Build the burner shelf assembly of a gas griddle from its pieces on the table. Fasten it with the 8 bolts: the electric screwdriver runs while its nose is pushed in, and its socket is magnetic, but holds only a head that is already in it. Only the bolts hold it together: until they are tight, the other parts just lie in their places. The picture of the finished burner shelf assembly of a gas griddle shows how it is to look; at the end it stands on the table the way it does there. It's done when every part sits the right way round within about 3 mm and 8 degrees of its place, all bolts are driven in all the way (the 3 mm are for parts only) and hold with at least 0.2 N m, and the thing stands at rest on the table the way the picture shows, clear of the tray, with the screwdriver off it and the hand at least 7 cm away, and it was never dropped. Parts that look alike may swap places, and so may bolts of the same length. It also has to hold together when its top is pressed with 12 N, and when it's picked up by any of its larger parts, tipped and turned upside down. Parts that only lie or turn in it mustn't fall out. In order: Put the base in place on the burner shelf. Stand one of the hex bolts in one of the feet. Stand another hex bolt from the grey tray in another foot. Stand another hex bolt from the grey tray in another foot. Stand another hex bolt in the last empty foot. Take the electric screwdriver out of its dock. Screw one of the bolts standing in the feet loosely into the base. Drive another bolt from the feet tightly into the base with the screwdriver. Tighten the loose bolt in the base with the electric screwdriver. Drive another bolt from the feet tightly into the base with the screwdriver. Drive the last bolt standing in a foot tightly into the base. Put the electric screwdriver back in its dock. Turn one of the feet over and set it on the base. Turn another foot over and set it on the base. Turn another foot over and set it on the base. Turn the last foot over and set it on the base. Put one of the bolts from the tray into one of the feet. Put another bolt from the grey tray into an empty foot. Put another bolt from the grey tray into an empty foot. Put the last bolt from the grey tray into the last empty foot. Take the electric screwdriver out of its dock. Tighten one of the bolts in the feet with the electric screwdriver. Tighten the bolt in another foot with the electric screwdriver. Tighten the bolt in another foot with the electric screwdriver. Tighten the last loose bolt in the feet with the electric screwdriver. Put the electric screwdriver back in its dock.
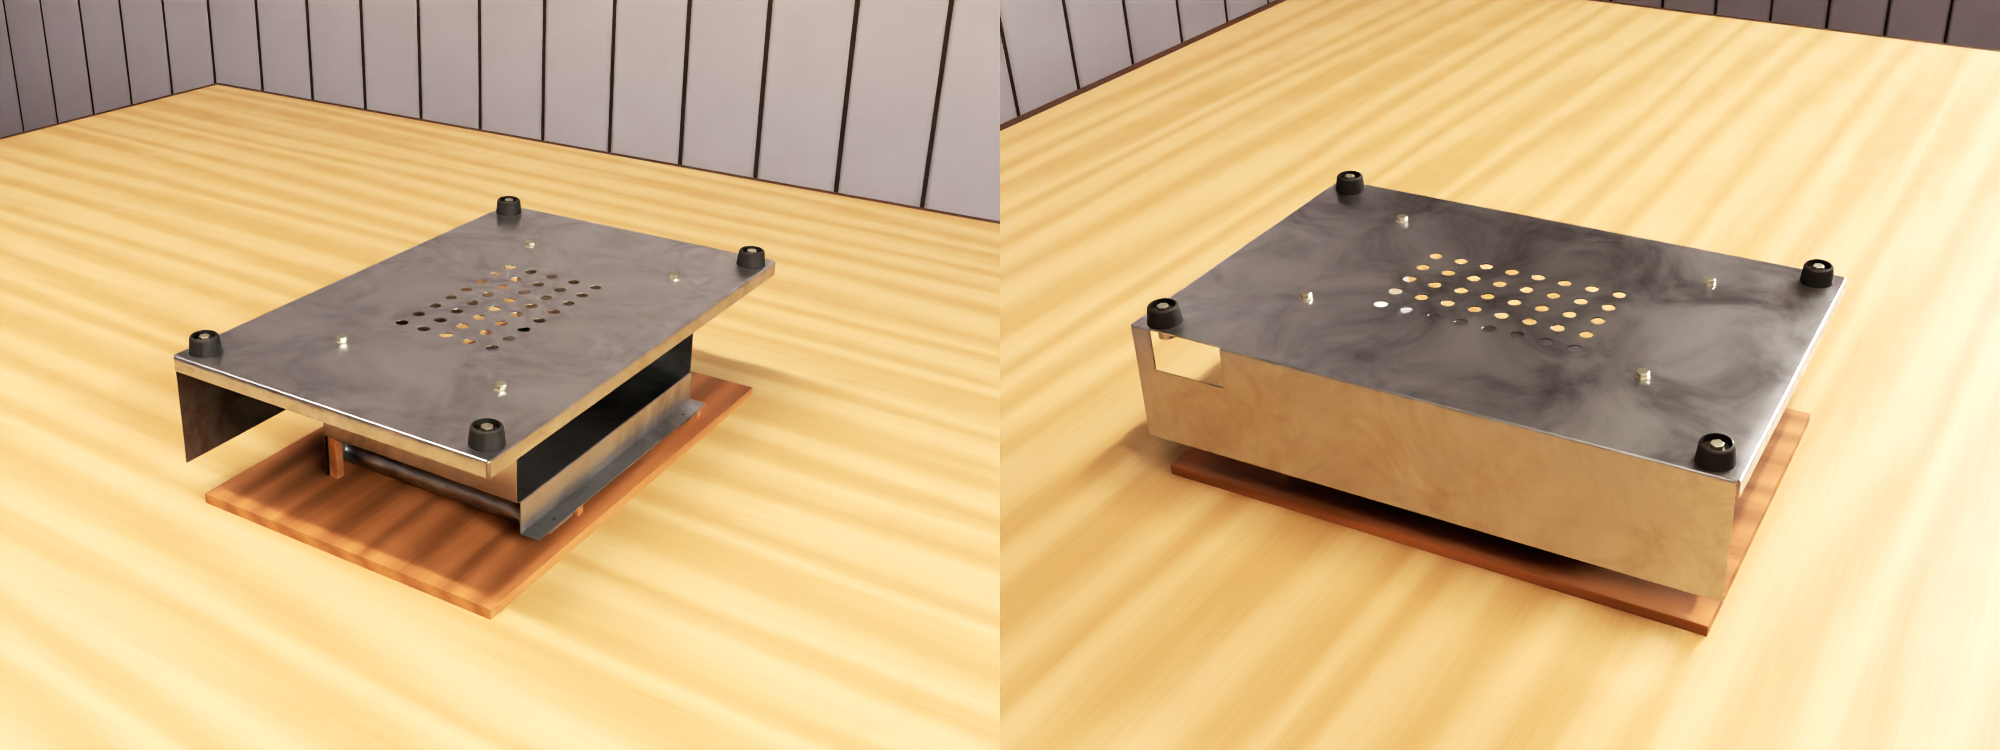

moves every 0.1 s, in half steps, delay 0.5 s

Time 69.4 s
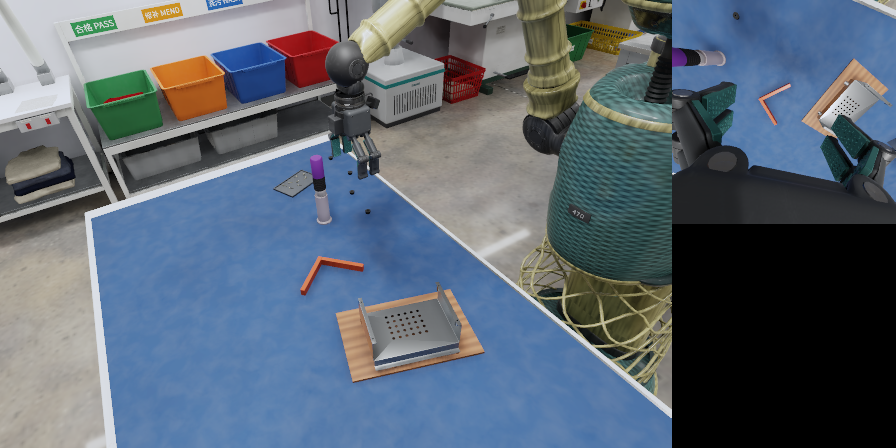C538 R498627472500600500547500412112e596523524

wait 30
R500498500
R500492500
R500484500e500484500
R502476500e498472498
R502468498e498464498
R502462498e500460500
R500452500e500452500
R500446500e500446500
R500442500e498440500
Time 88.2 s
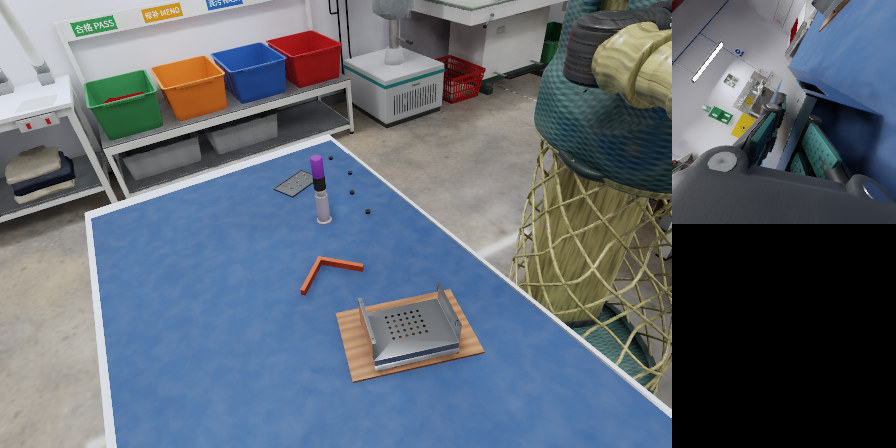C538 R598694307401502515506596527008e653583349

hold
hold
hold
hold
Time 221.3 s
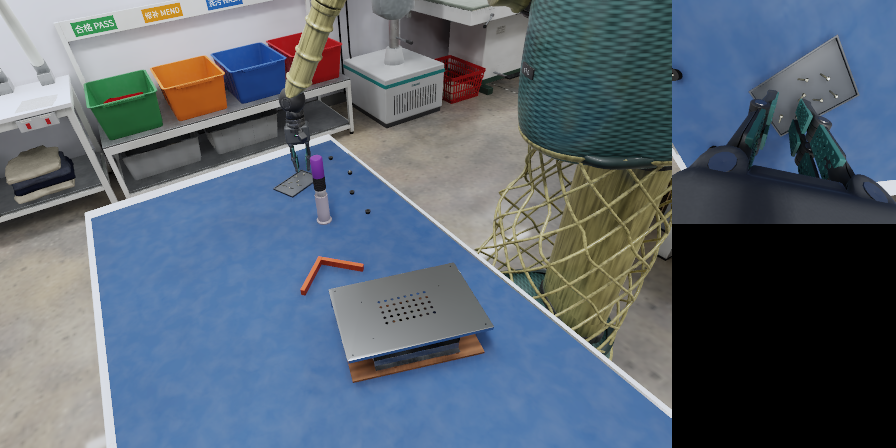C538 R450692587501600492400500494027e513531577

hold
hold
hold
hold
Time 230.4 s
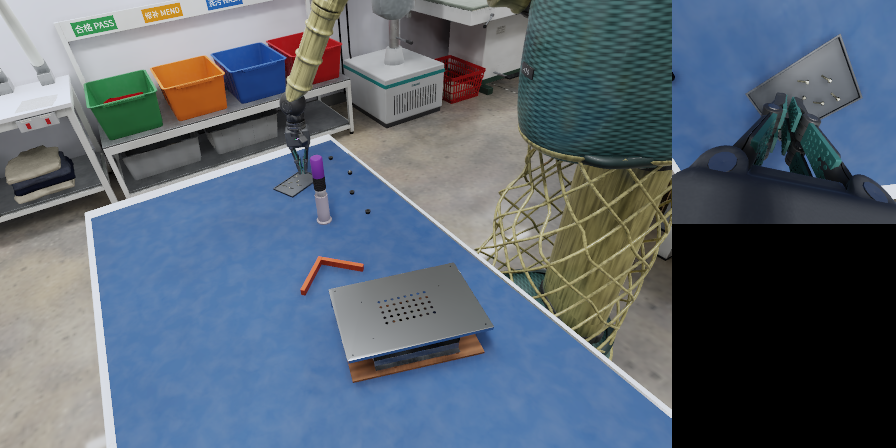C538 R451691586501600492400500493006e513532577

R558492416446486487500
R556506418446488487500
R556520418446490487500
R554532420447490489500
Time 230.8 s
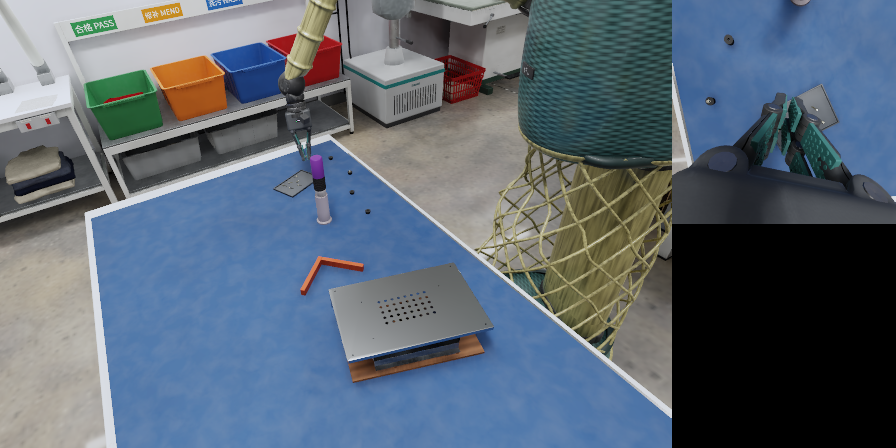C538 R458675576510594469401506485006e518520592

R551540425451492493500
R546544431459496494500
R539546442471498495500
R528546455484498498500
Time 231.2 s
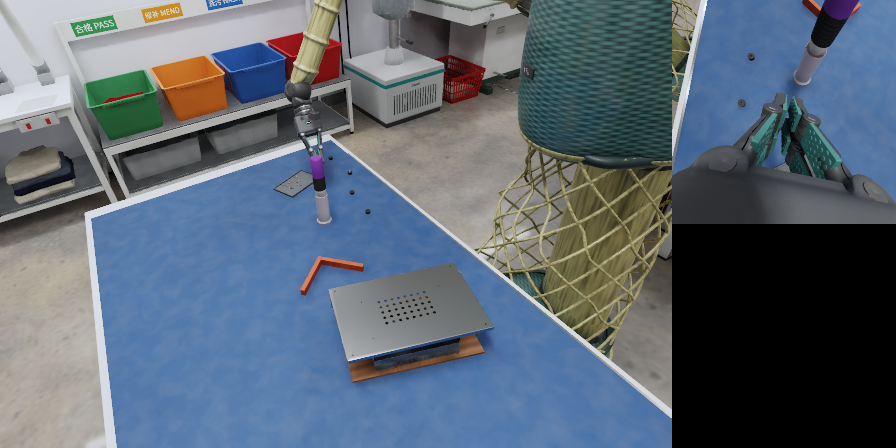C538 R471673556525572436405507471006e517533616

R517544470
R508536483
R503524492
R502512498
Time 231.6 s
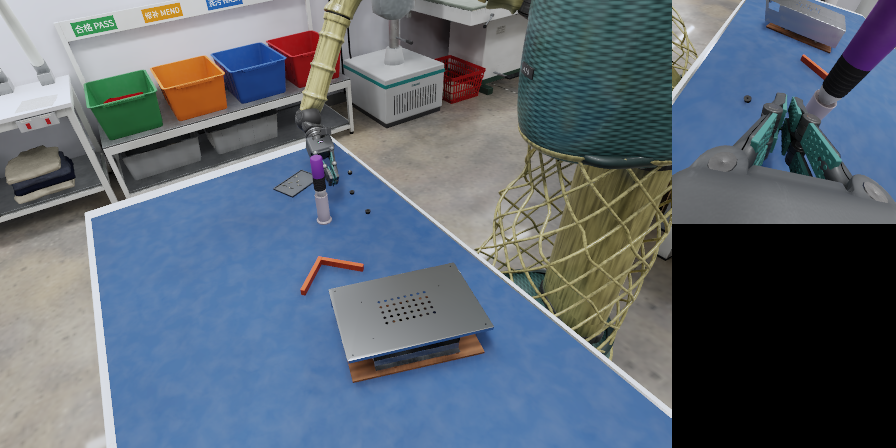C538 R480681542532549419407502464006e515550624

hold
hold
hold
hold
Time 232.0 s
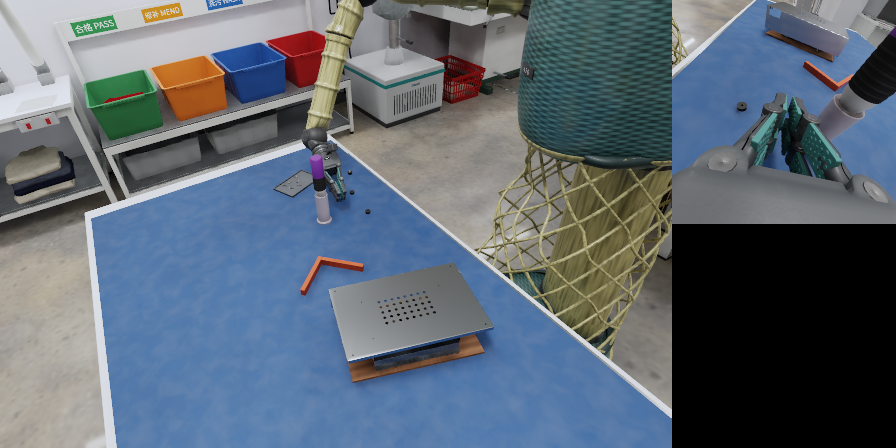C538 R485690535533543416407501463006e513563622

hold
hold
hold
hold
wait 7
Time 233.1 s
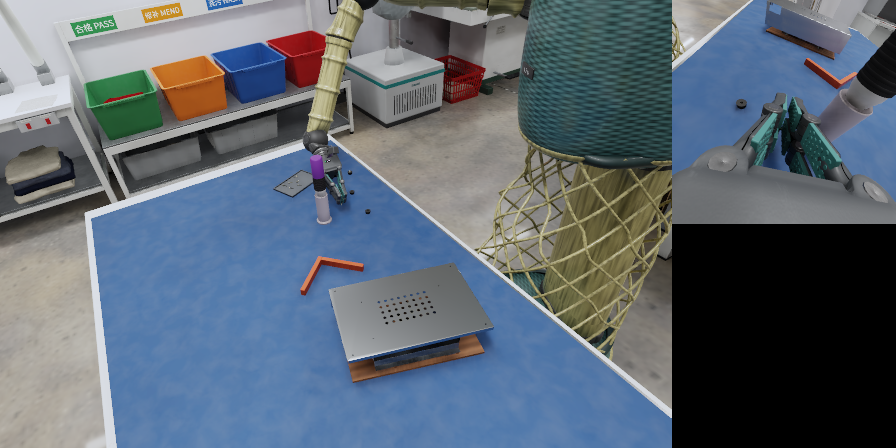C538 R485691534533543416407501464006e513563622

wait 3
R502500498
R514498495
R529498491
R545500488500500502500
R557500484
R559500484
R555500487
R545502488
R537504490
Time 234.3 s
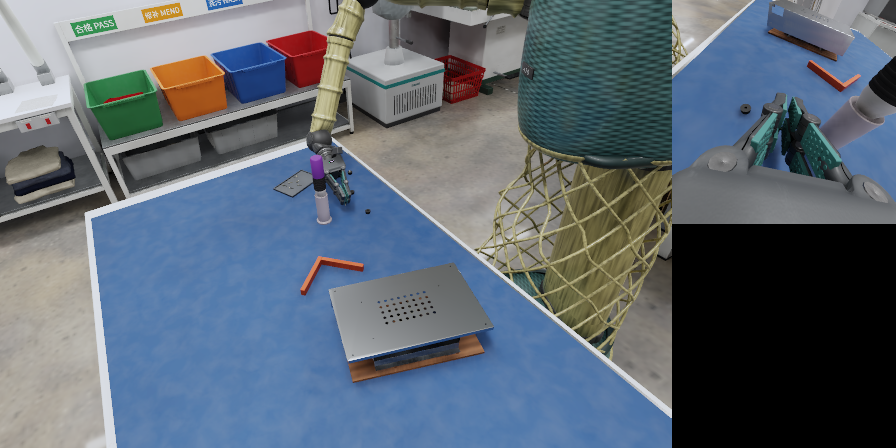C538 R489691533533543416407500464006e514563623

R522508494
R510512497
hold
hold
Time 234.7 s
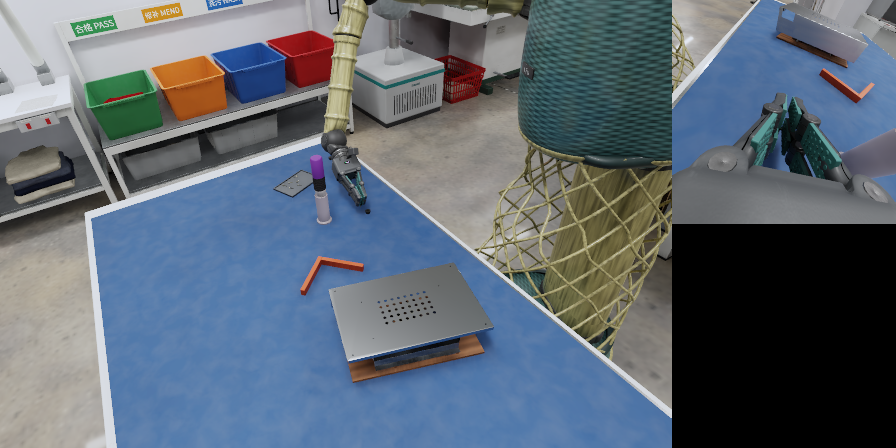C538 R501691530532543416407500464006e515562627

hold
hold
hold
hold
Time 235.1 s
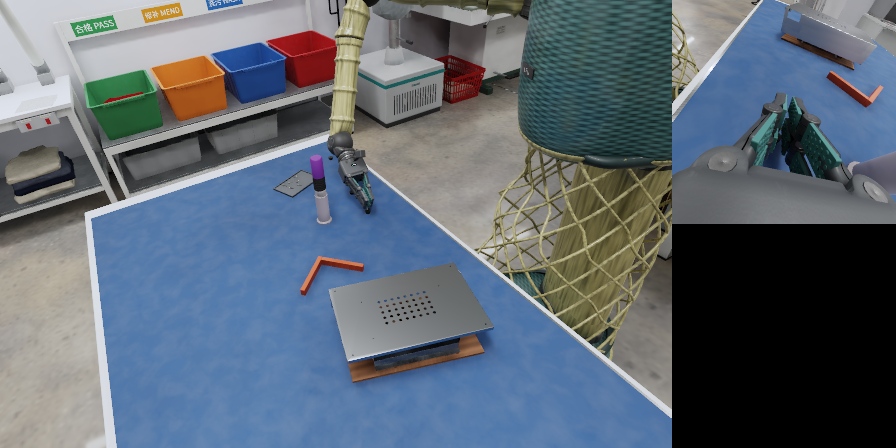C538 R505694529533543416407500463006e515563628

R500500500
R500502500
R502506500
R502506500
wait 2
R500502500
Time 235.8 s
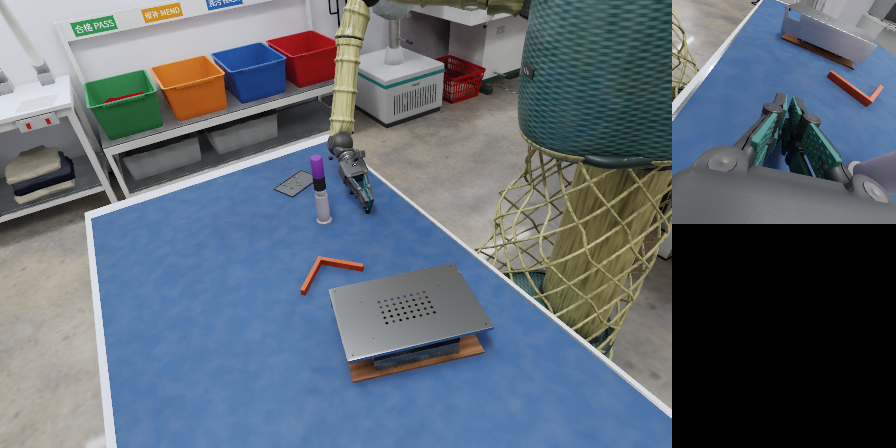C538 R505694529533543416407500464006e515563627

hold
hold
R500502498
hold
hold
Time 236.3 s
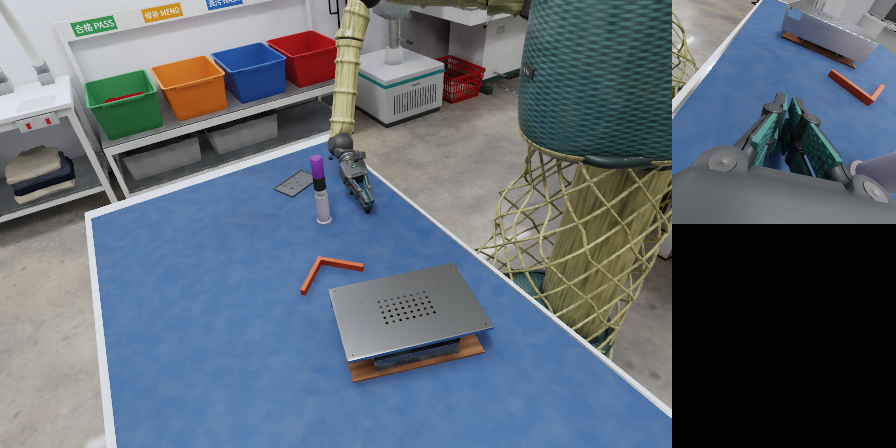C538 R505695529533543416407500464006e515564627

R502500500
R502502498
hold
R500502498
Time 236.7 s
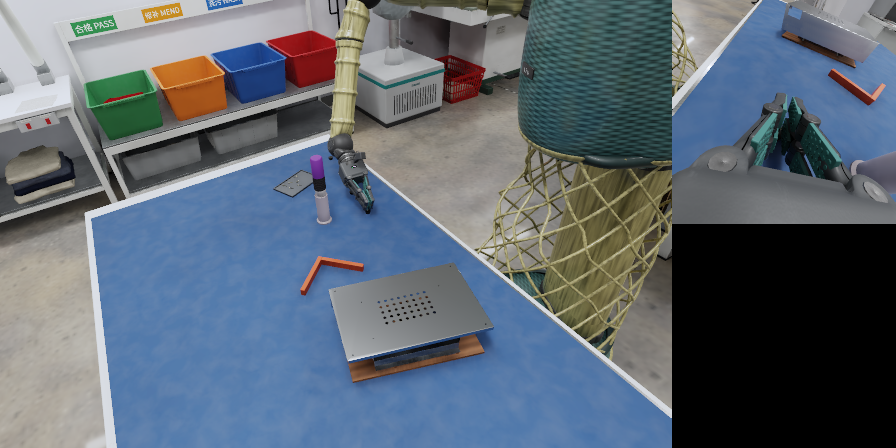C538 R505695529533543416407500463006e515565627

R502502500
hold
R498500500
R498500500
R500502500
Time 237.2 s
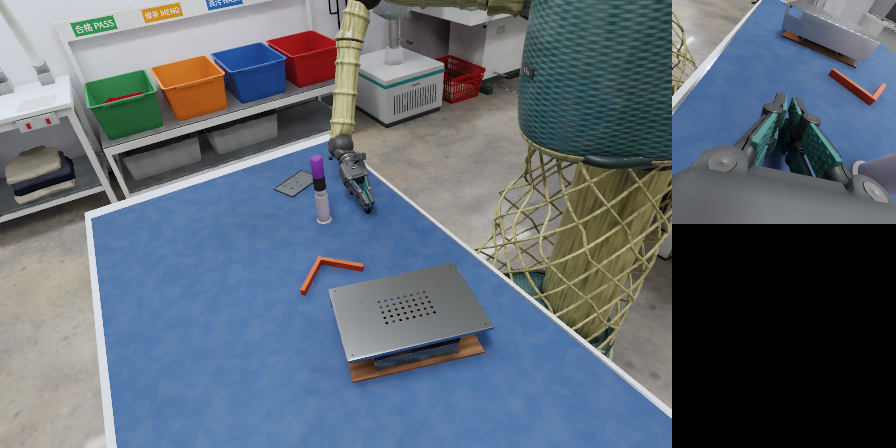C538 R505695529533543416407500464006e515565627

hold
hold
R500500500
R500502500
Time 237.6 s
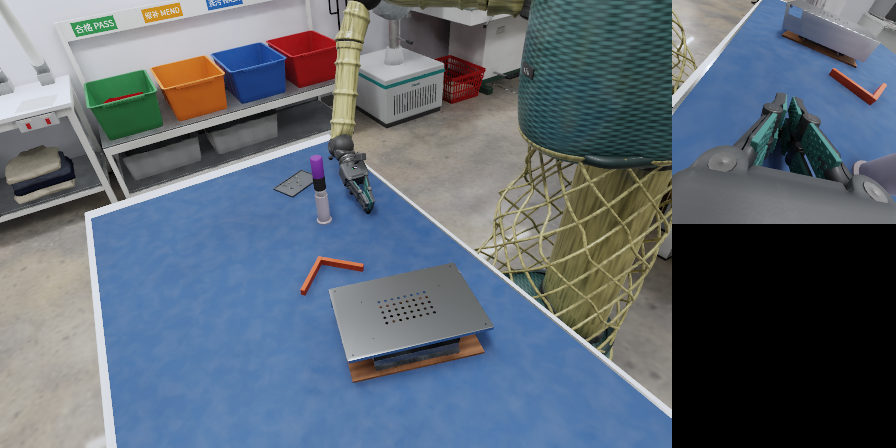C538 R505696529533543416407500464006e515565627

hold
hold
hold
hold
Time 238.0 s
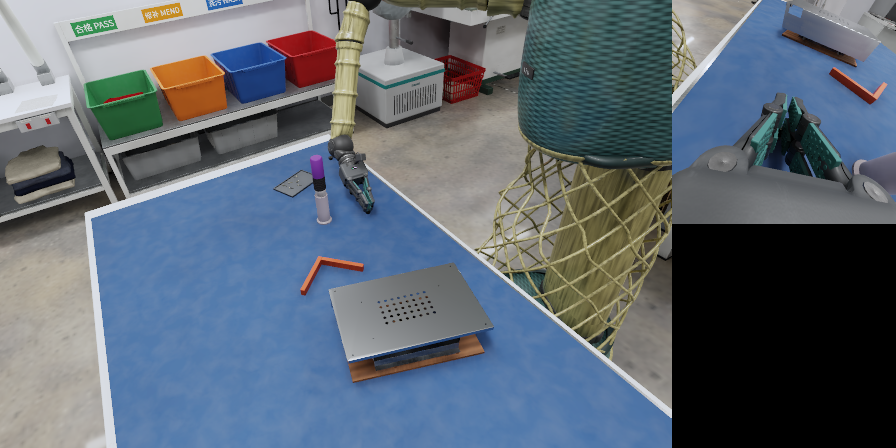C538 R505696529533543416407500464006e515566627

Re503506512
hold
hold
R502502500496500498500
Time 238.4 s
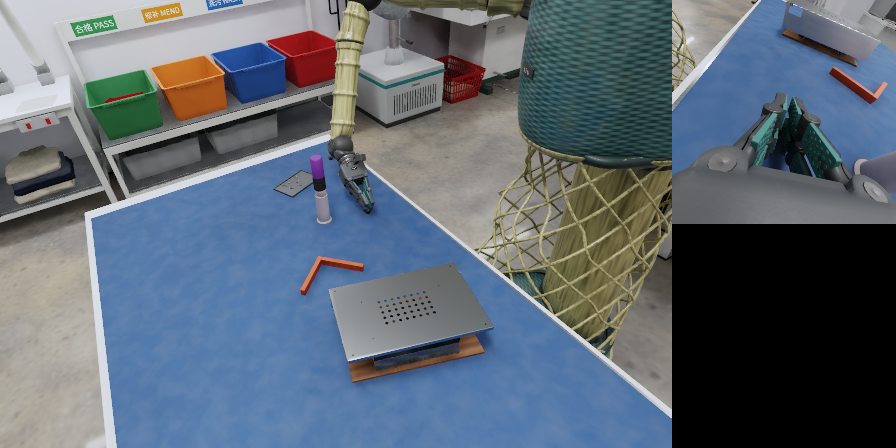C538 R505696529533543416407500464006e515566627

R500498502492500497500
R498498504487500495500
R498498504485500493500
R498498504485500493500
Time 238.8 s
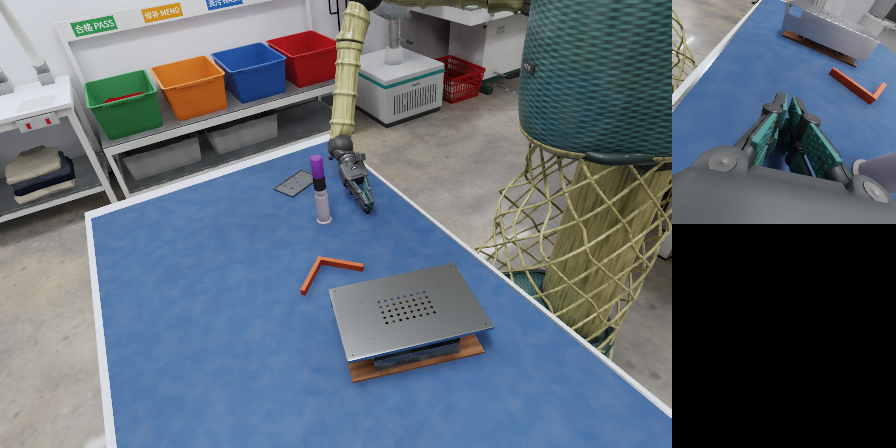C538 R505696529533543416407500463006e515566628

R498496504485502493500
R500496504487500493500
R500496502490500497500
R498498500494500499500
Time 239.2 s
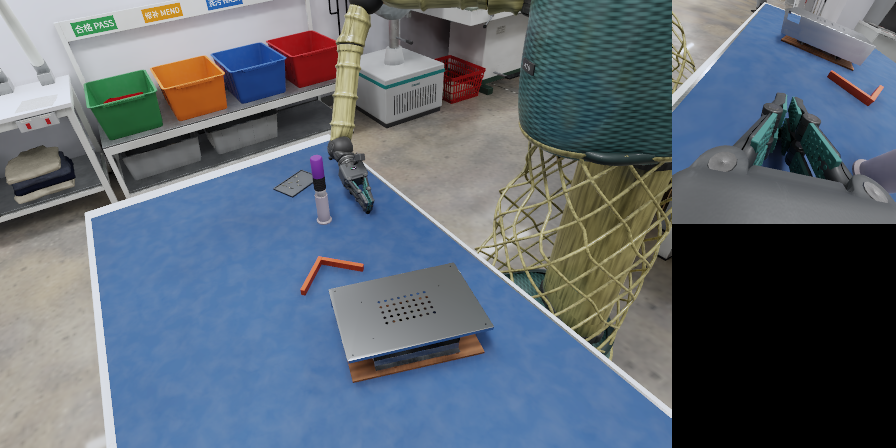C538 R505696529534538414407500463006e516570630

hold
hold
hold
hold
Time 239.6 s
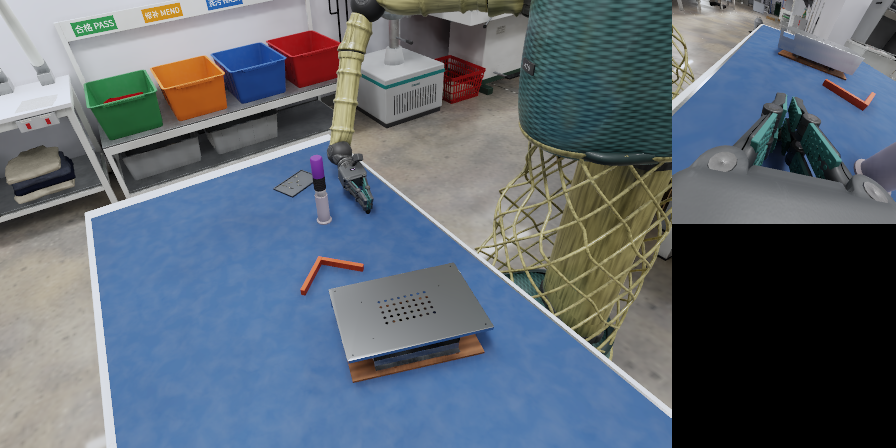C538 R505696531535527410407501464006e517576633

hold
R500500498500500500518
hold
hold
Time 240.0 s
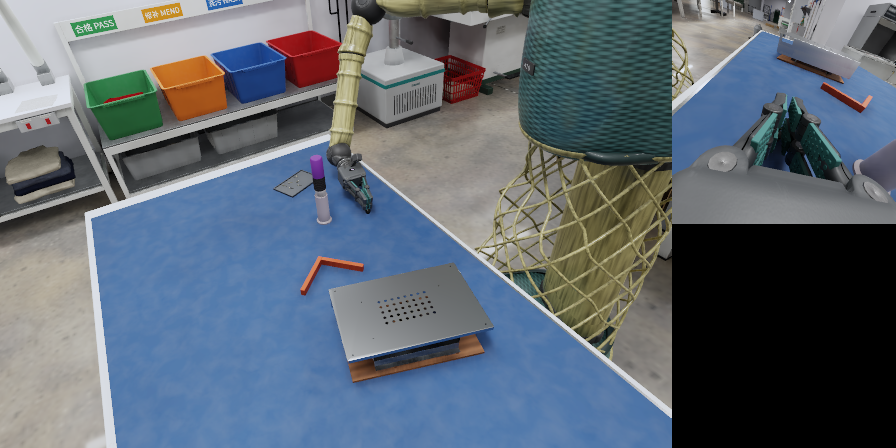C538 R505695531535524410407500464006e518577633

hold
hold
hold
hold
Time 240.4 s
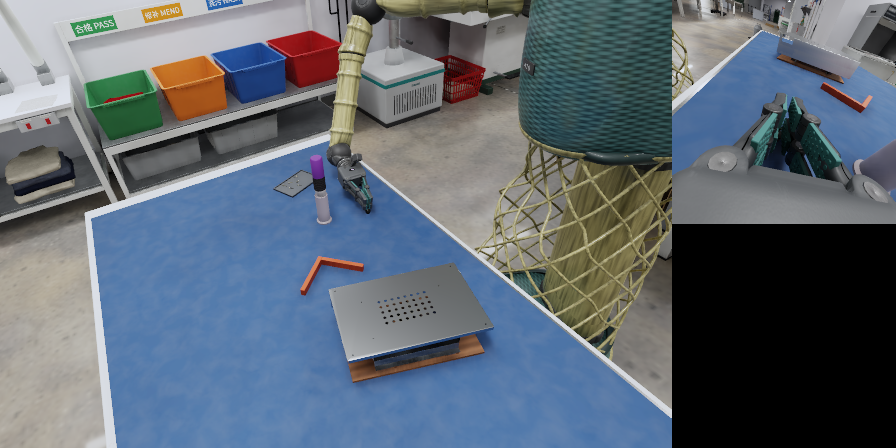C538 R504695531535524410407500464008e518578633

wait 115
R502494496
R505484491500500500476
R505482491
hold
hold
hold
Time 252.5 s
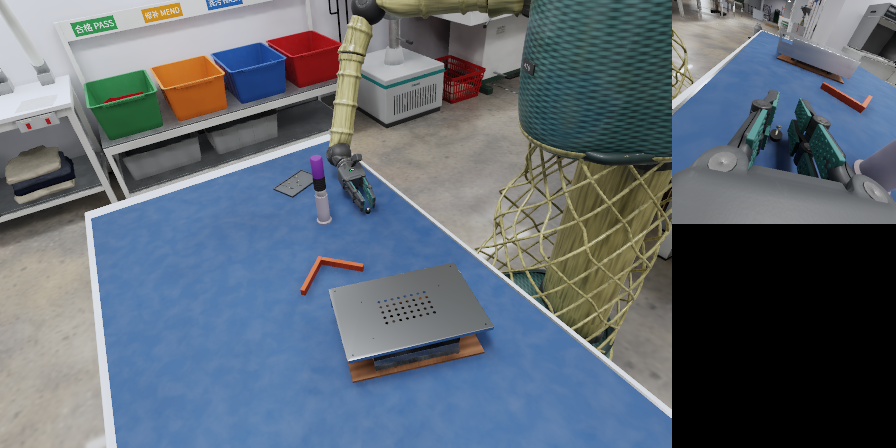C538 R504695531535524410407500464024e518578633

hold
R500500498
hold
hold
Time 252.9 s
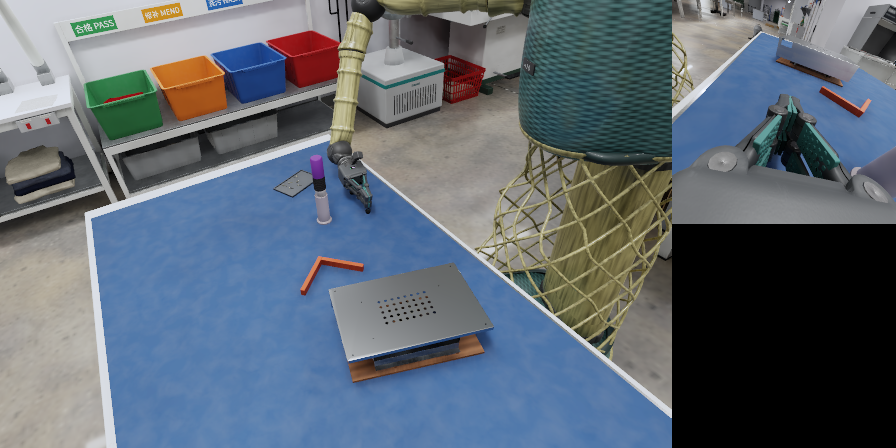C538 R505693529535524410407500464000e518575633

hold
hold
hold
R500502500
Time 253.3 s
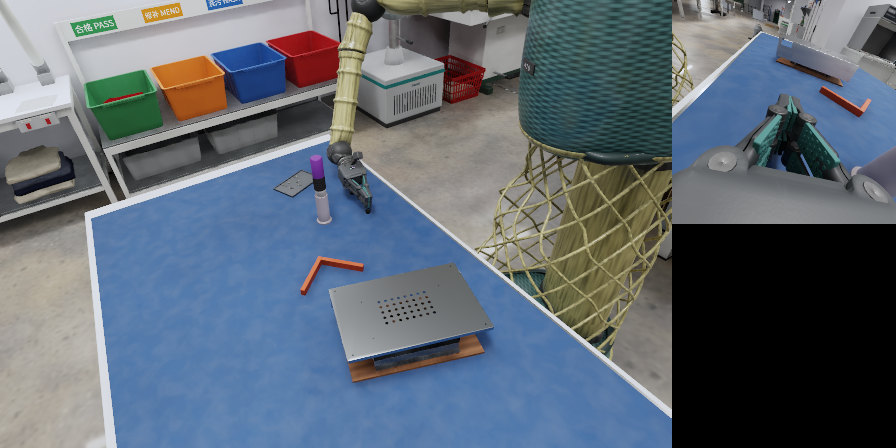C538 R505693529535524410407500464000e518576633

R500504500
R500506500
R502506498
R502504498
R500502500
R500502502
hold
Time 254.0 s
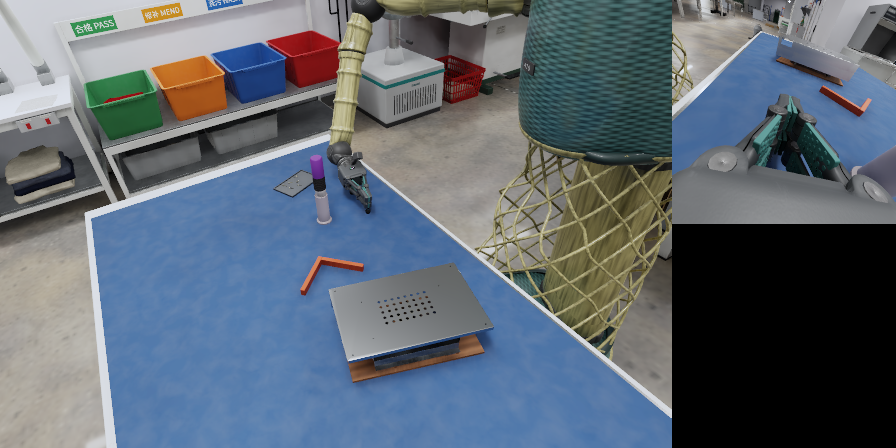C538 R505693529535524410407500464000e518576633

R500500500
hold
hold
hold
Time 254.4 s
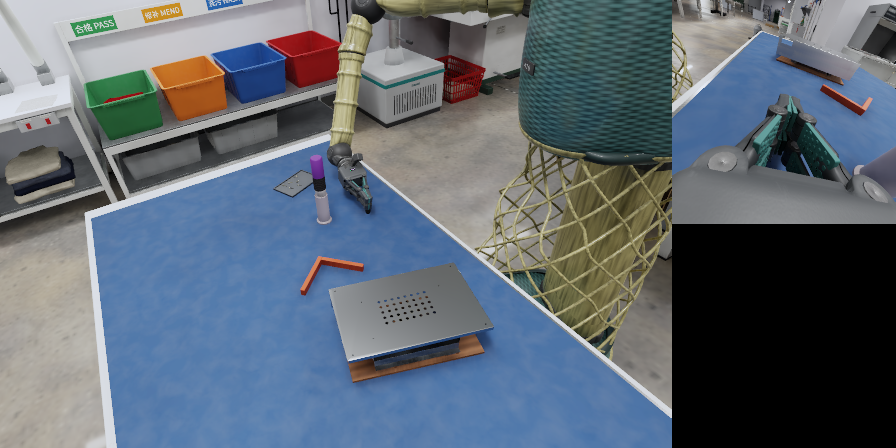C538 R505694529535524410407500464000e518577633

hold
hold
hold
hold
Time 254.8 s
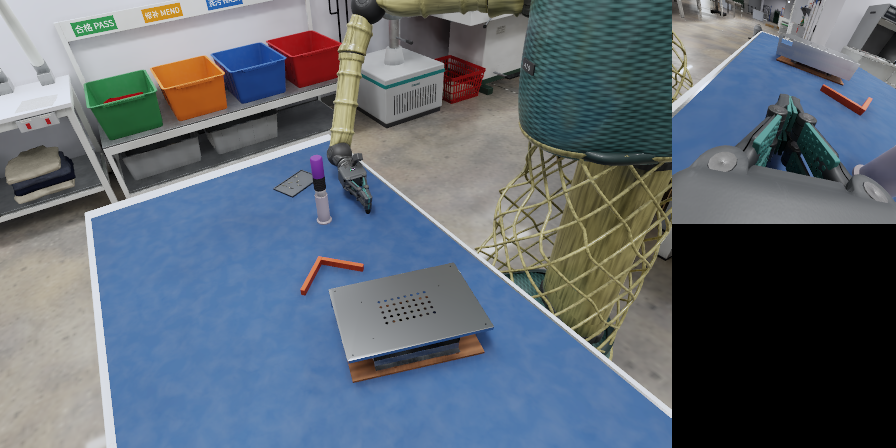C538 R505694529535524410407500464000e518577633

R500498498
R500494498
R502488498500500502526
R502486500
R500486500
hold
R500496500
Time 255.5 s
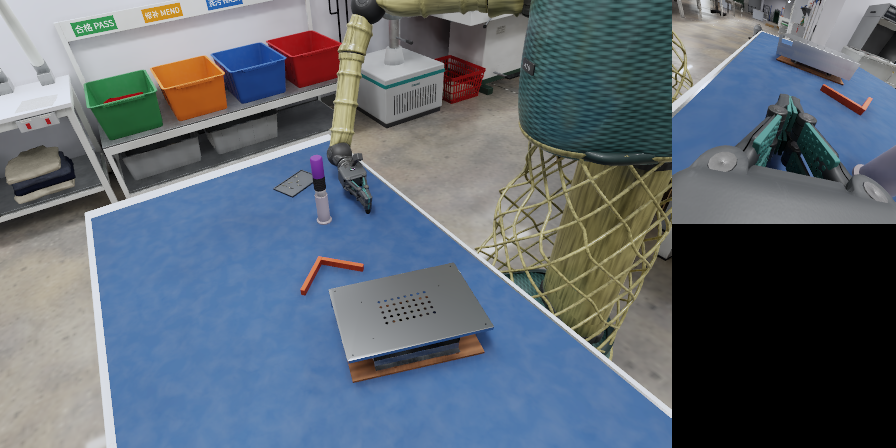C538 R505694529535524410407500464000e518577633

hold
hold
hold
hold
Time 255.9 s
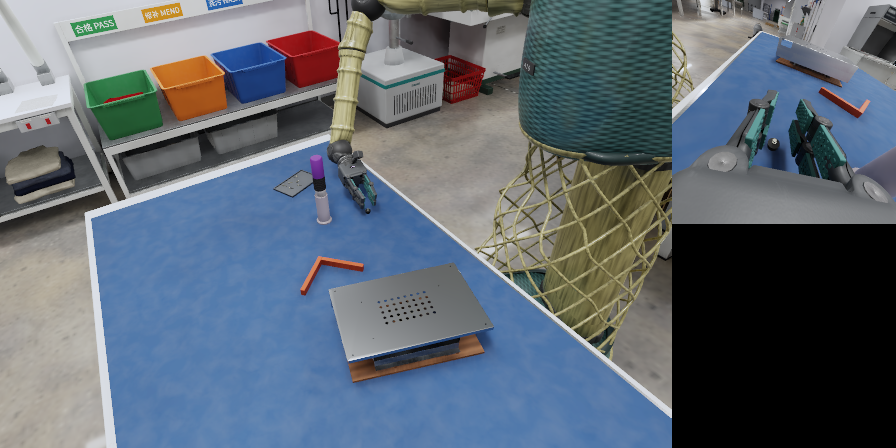C538 R505692529535525410407499464025e518575634

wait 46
R500496500
R497480508
R490464521
R474456539505498508500
R457456552510494519500
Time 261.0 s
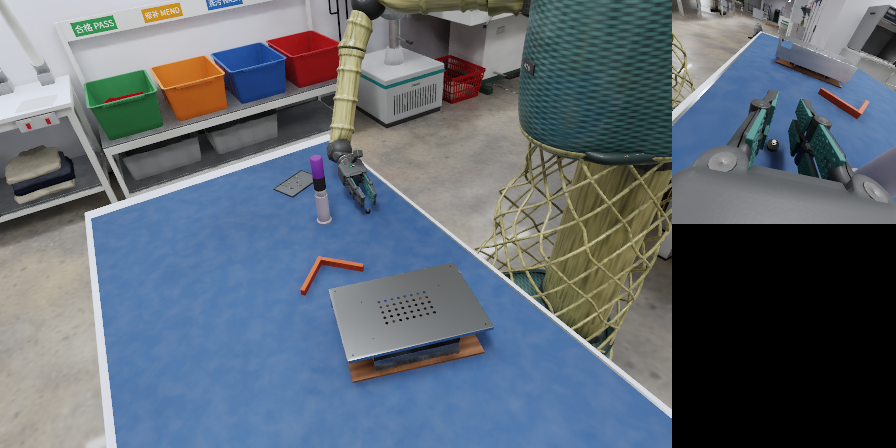C538 R505691529535524410407499464026e518574634

R446466560519486534500
R440478562527478546500
R436488563531472551500
R436496563533470551500
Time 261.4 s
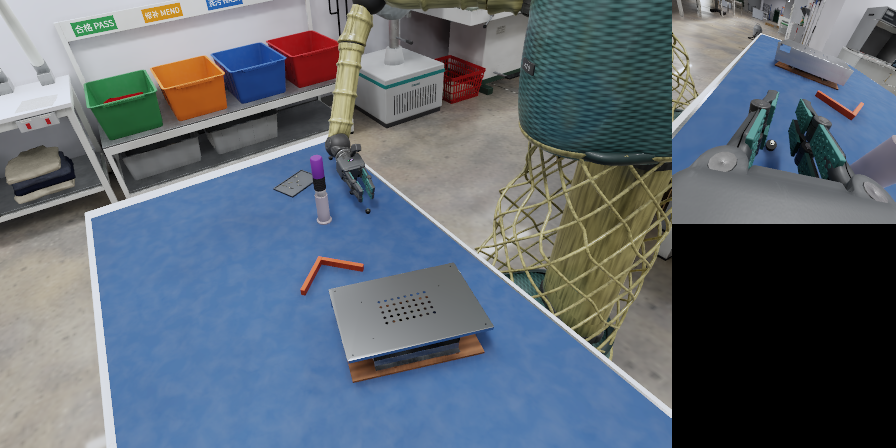C538 R503686533535525410407499464026e519570636

R436500563533466549500
R436500563533462547500
R434502565535458545500
R432502567536456541500
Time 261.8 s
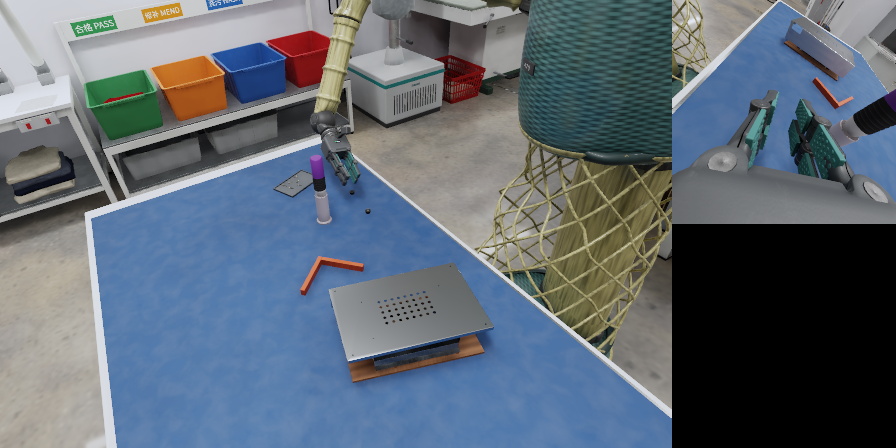C538 R491680546535548420415480451026e520553637

R432504567538454538500
R430504569540454534500
R431508571539452530500
R428514569539452526500
